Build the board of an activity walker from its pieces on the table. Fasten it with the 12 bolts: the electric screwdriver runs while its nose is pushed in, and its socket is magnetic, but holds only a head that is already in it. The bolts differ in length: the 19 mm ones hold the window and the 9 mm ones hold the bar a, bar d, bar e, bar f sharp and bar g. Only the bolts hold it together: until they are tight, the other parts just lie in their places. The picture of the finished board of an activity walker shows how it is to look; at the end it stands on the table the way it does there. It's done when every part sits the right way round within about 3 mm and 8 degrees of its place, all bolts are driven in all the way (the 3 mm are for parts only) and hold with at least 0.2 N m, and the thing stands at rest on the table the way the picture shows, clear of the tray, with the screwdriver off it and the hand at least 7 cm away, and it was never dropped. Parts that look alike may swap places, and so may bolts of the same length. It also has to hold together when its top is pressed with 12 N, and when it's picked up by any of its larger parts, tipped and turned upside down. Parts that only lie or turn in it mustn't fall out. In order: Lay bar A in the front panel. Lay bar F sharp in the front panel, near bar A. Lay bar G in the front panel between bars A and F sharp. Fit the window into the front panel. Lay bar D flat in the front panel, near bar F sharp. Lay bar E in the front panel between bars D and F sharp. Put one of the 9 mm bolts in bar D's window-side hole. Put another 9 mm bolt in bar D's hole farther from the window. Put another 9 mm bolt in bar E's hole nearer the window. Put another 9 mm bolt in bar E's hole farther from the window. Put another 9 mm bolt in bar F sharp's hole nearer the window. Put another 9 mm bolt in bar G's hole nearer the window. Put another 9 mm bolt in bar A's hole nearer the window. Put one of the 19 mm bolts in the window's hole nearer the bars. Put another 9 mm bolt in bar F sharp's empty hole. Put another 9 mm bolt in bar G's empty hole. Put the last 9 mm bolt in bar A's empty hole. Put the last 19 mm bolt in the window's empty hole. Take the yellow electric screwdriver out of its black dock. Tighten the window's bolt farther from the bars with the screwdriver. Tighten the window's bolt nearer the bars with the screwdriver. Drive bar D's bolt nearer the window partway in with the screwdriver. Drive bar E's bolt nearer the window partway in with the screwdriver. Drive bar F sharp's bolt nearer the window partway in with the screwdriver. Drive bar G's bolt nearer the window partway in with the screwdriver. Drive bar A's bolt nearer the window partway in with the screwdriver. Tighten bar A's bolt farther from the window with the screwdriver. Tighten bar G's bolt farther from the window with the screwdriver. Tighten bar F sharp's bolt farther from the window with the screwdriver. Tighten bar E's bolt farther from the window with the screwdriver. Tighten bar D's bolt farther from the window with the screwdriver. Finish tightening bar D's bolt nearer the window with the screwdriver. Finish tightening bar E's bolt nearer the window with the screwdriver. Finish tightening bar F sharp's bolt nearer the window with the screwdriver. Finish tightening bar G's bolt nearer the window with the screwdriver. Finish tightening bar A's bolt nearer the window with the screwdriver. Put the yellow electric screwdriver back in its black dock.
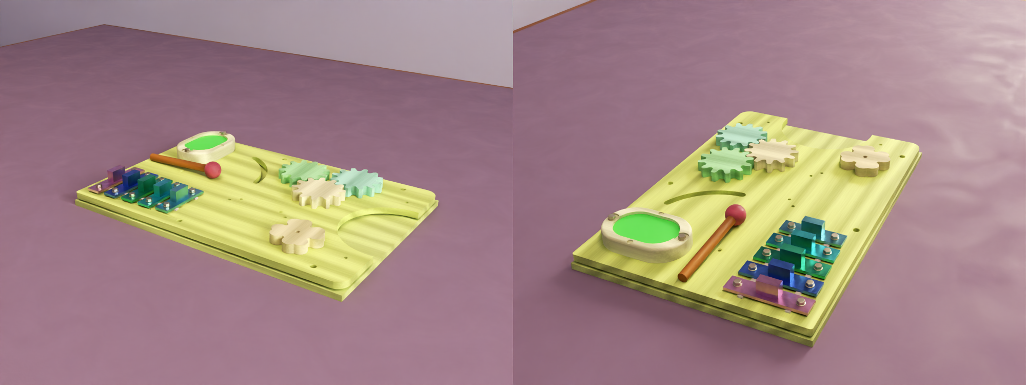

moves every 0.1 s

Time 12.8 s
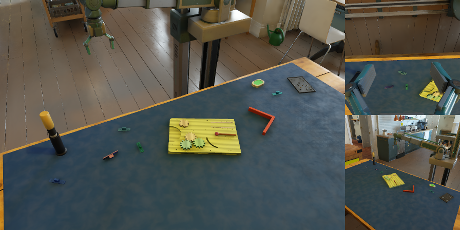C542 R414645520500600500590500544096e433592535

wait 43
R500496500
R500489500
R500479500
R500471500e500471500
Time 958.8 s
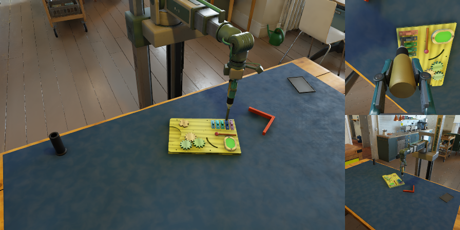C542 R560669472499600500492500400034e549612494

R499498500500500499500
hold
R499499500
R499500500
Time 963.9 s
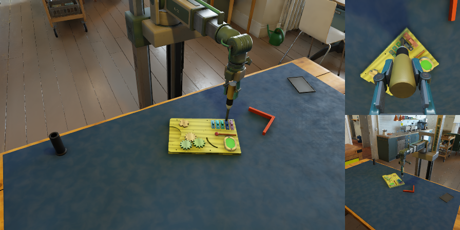C542 R559670471501600500572499431034e548613494

hold
R500504500
hold
hold
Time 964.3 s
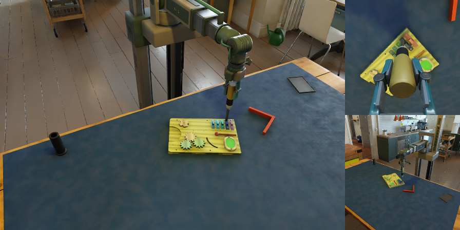C542 R559671471501600500572499431034e548613494

hold
hold
hold
hold
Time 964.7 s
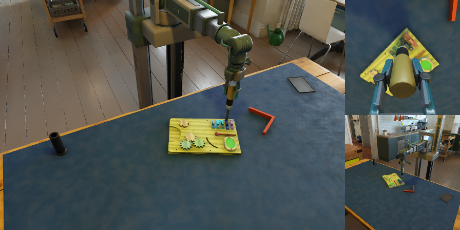C542 R559671471501600500572499431034e548613494

hold
hold
hold
hold
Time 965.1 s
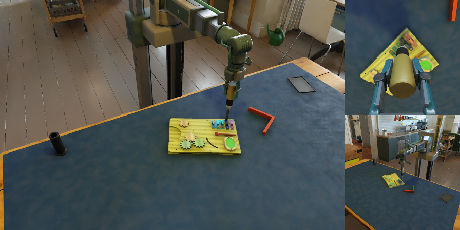C542 R559671471501600500572499431034e548613494

hold
hold
hold
hold
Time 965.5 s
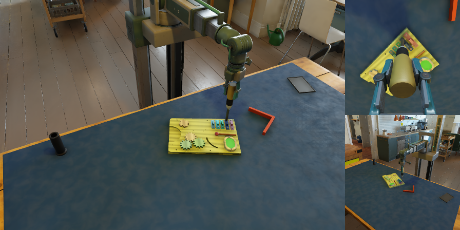C542 R559671471501600500572499431034e548613494

hold
hold
hold
hold
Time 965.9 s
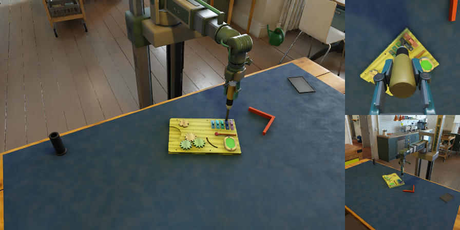C542 R559671471501600500572499431034e548613494

hold
hold
hold
hold
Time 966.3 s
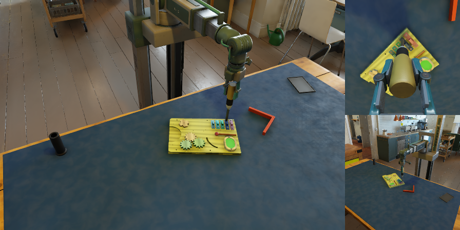C542 R559671471501600500572499431034e548613494

hold
hold
hold
hold
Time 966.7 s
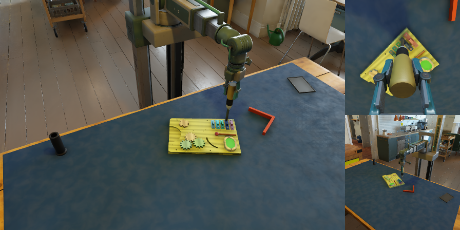C542 R559671471501600500572499431034e548613494

hold
hold
hold
hold
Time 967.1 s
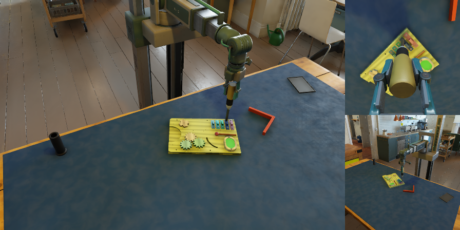C542 R559671471501600500572499431034e548613494

hold
hold
hold
hold
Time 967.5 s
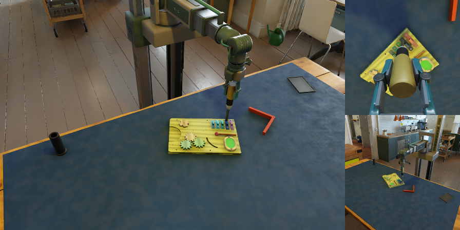C542 R559671471501600500572499431034e548613494

hold
hold
hold
hold
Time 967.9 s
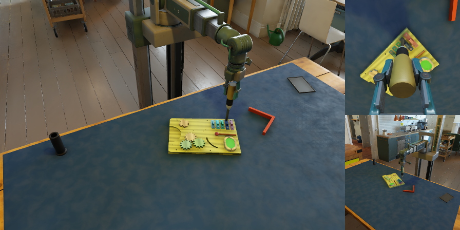C542 R559671471501600500572499431034e548613494

hold
hold
hold
hold
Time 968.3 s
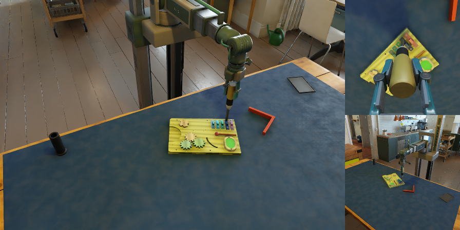C542 R559671471501600500572499431034e548613494

hold
hold
hold
hold
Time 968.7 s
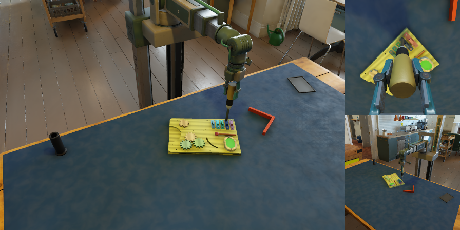C542 R559671471501600500572499431034e548613494

hold
hold
hold
hold
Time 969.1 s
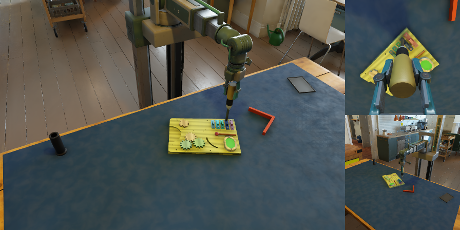C542 R559671471501600500572499431034e548613494

hold
hold
hold
hold
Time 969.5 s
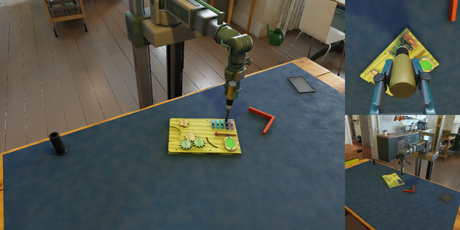C542 R559671471501600500572499431034e548613494

hold
R500502500
R501501500500500501500
R501499500
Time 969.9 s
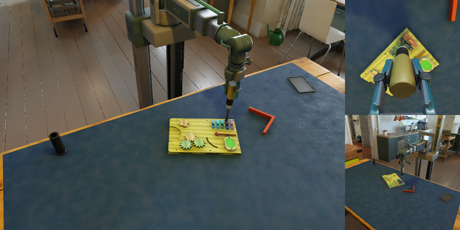C542 R559671471501600500572499431034e548613494

R503498499501500502500
R506498495504500504500
R509500492506500507500
R513501488509500509500
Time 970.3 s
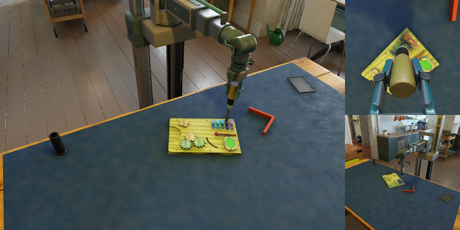C542 R561670470497600503572504431034e552613491

R514501487510500510500
R515502486510500510500
R515503486510500511500
R515504486510500511500
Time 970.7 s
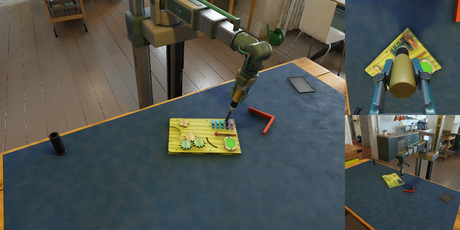C542 R566671465485598514571520432034e563614479

R515505485511500511500
R513505487510500510500
R512504489508500509500
R508500494505500506500
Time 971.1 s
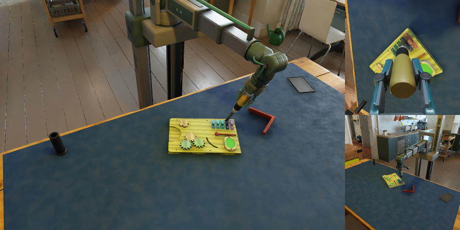C542 R571672461474593525567536436034e573618468

R503494498502500502500
R498486504498500497500
R493480509493500492500
R490478515489500488500
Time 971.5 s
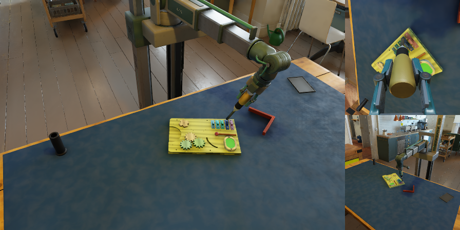C542 R571669461475594524568535435034e573615468

R487479519486500486500
R486484521485500485500
R486489520485500485500
R488493517488500487500
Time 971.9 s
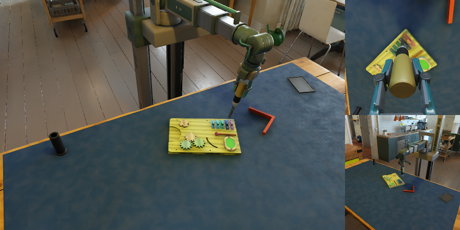C542 R567664468491599508572512431034e560608485

R491496512491500490500
R495498507
hold
hold
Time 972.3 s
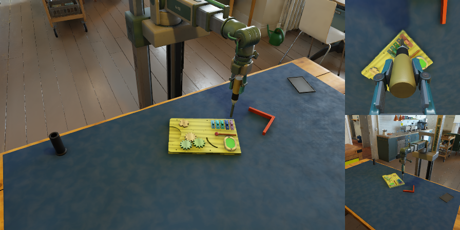C542 R564663471500600500572500431034e553607493

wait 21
R500500500
R500502500
R501504500
R501505501
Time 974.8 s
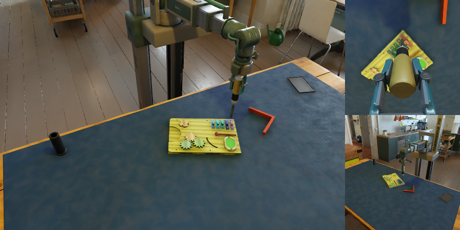C542 R564663471500600500572500431034e553607493

R502506501501500500500
R502507501
R502508501
R501507501
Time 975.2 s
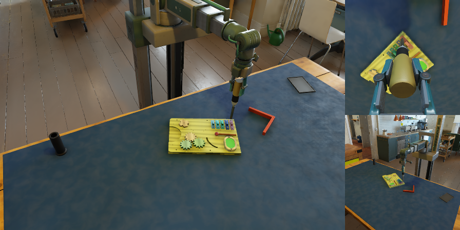C542 R565666471500600501572501431034e553610492

R501505501
R500504501
R500503501
R500503500
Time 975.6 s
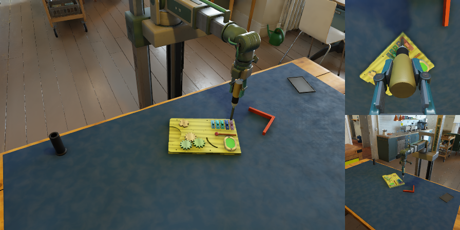C542 R565668471500600501572501431034e554611493

R500502500500503500500
R500502500500511500500
R499501500500518500500
R499499501500523500500
